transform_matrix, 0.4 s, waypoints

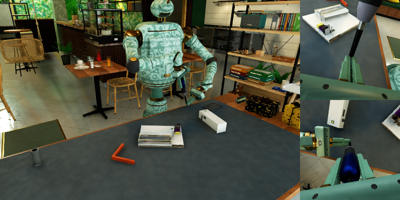R 348 -13 1033, 1 29 -96, 33 -90 -28, 35. L 350 46 882, 1 -84 -55, -100 -1 0, 2. Base. Camera 1427 -906 1505, -79 47 -39, 51 86 0
right matrix: 0.945 0.326 0.006 0.348 0.310 -0.904 0.293 -0.013 0.101 -0.275 -0.956 1.033; gripper: 0.035
left matrix: 0.008 -1.000 0.010 0.350 -0.549 -0.013 -0.836 0.046 0.836 0.001 -0.549 0.882; gripper: 0.002
base: 0.000 0.000 0.000

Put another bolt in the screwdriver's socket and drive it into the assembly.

right matrix: 0.945 0.326 0.004 0.347 0.311 -0.905 0.290 -0.013 0.098 -0.273 -0.957 1.033; gripper: 0.024
left matrix: 0.008 -1.000 0.010 0.350 -0.548 -0.013 -0.836 0.046 0.836 0.002 -0.549 0.883; gripper: 0.012
